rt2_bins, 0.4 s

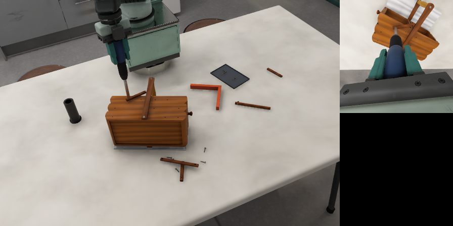R 372 -194 331, 13 -1 -99, -16 99 -3, 34. Camera 1240 -337 920, -67 22 -70, 39 92 -8

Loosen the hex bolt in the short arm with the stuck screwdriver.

0 128 128 128 128 128 128 255
